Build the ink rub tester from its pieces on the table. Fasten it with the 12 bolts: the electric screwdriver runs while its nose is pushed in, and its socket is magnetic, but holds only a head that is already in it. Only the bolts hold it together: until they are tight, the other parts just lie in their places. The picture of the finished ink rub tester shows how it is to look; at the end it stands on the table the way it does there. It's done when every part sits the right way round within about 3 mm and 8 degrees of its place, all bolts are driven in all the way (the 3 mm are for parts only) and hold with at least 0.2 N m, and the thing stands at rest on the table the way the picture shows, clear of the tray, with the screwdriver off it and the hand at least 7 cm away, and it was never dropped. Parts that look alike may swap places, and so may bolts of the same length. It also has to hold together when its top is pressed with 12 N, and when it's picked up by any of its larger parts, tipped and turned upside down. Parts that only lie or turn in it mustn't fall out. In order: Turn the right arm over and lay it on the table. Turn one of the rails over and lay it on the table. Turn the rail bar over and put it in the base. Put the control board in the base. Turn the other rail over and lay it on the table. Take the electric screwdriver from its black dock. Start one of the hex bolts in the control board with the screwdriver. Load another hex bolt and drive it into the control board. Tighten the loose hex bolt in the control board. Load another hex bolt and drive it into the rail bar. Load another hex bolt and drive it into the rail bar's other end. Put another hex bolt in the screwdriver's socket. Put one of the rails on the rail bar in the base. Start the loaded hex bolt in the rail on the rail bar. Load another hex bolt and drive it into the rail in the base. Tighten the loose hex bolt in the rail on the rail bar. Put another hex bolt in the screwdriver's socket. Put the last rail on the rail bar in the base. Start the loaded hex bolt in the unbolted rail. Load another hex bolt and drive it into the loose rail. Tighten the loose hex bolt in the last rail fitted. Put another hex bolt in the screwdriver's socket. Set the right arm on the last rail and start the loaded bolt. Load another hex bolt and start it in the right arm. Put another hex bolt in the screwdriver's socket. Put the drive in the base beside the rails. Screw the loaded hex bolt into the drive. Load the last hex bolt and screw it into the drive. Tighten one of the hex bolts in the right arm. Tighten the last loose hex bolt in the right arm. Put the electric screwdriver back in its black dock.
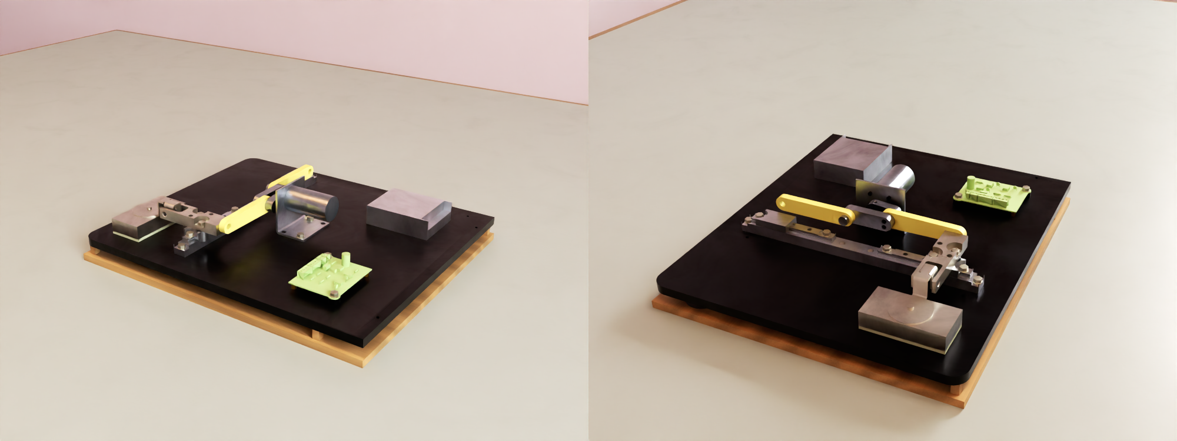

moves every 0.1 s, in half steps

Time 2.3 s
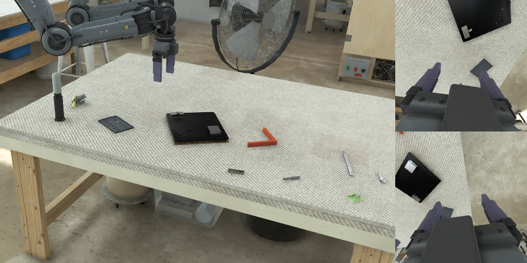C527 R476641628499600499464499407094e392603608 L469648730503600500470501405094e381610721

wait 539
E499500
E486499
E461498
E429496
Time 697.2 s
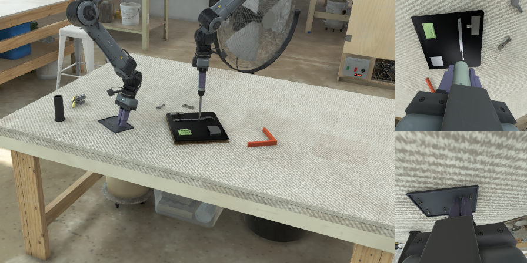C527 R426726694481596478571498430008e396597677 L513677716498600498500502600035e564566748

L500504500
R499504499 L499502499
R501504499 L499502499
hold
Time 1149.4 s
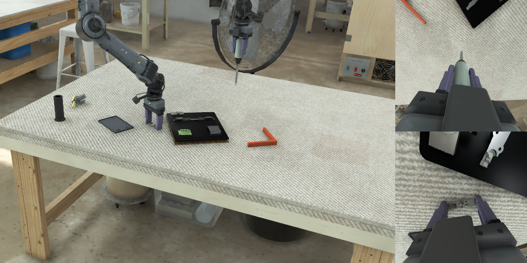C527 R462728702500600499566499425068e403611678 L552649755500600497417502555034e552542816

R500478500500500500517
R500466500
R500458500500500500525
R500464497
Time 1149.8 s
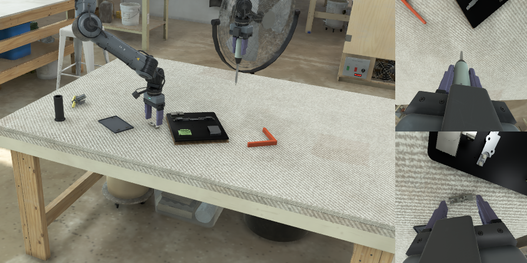C527 R462721702501600499566499425078e399609676 L552649755500600497417502555034e552542816

R500476497
hold
R500498500
hold
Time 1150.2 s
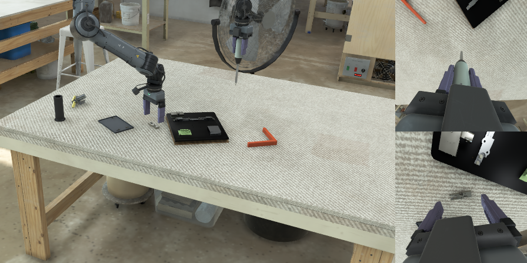C527 R462718702501600498566499425093e398609675 L552649755500600497417502555034e552542816

hold
hold
hold
hold
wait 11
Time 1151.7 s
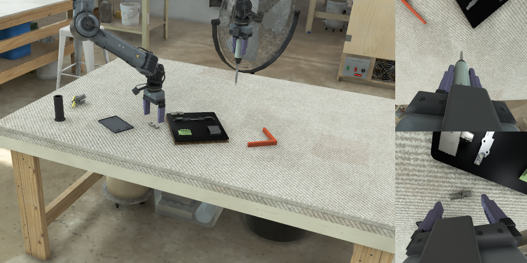C527 R462718702500600498566499425093e398609675 L552649755500600497417502555034e552542816

hold
hold
hold
hold
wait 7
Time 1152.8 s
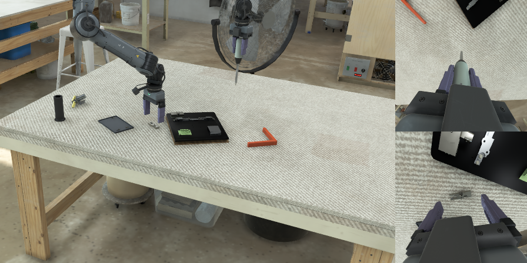C527 R462718701500600498566499425093e398609675 L552649755500600497417502555034e552542816

hold
hold
hold
hold
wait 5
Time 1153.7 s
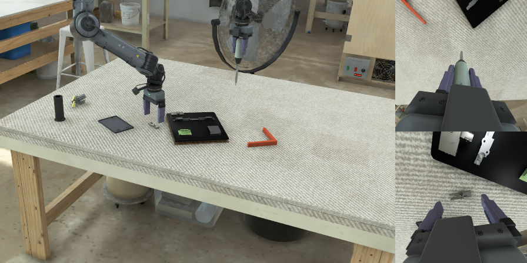C527 R462718701500600498566499425093e398609675 L552649755500600497417502555034e552542816

hold
hold
hold
hold
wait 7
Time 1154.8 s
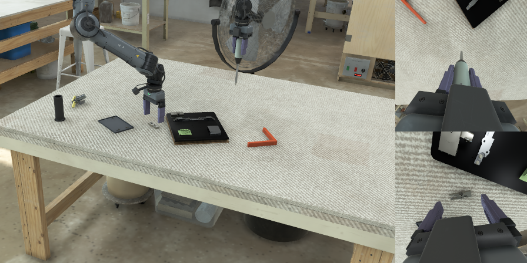C527 R462718701500600498566499425093e398609675 L552649755500600497417502555034e552542816

hold
hold
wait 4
R500500500500494500500
R498500501500486500500
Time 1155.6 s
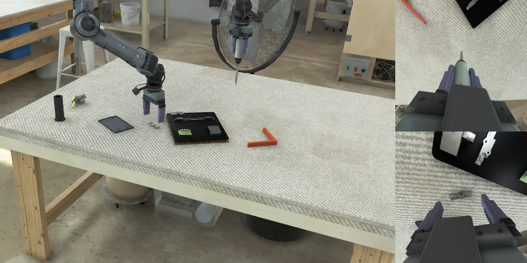C527 R461718702500600498569499427093e398609675 L552649755500600497417502555034e552542816

R498498501500472500500
R498498501500460500500
R499498498500452500500
R497498500500446500500
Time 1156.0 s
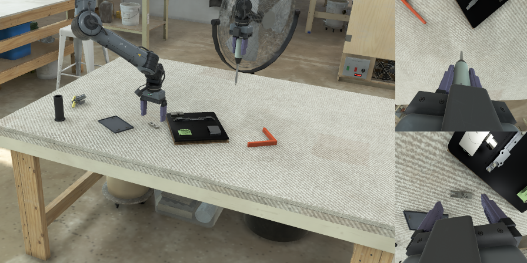C527 R461717702501600499588498453093e401607671 L552649755500600497417502555034e552542816

R496500501500442500500
R497500502500442500497
R500500500500442500507
R502500499500442500490
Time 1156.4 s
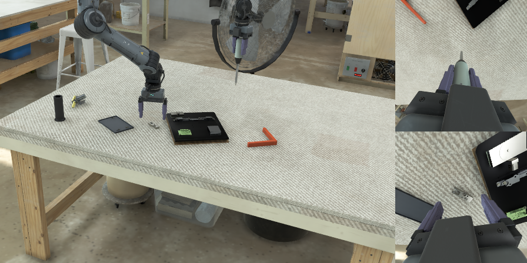C527 R462718702502600499600498496093e405604667 L552649755500600497417502555034e552542816

R503498500500444500500
R503498500500444500500
R504500499500442500482e532482486
R506502498500444500482
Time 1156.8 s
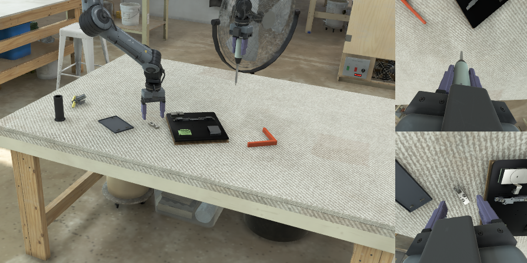C527 R463717702502600500592498540066e411601664 L552649755500600497417502555034e552542816

R506500498500450500500
R504500499500456500500
R503500500500468500500
R503500500500480500500
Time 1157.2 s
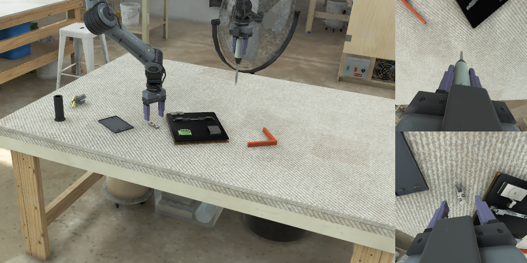C527 R464718703502600500576498565065e416598663 L552649755500600497417502555034e552542816

hold
R502498499500498500503
hold
hold
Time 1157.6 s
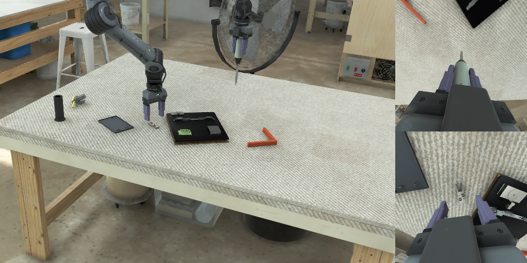C527 R464717702502600500574498567068e416598663 L552649755500600497417502555034e552542816

R500500500500500500495
hold
hold
hold
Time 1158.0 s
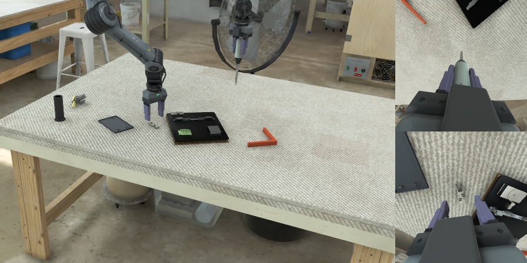C527 R464717702502600500574498567063e416598663 L552649755500600497417502555034e552542816

hold
hold
hold
hold
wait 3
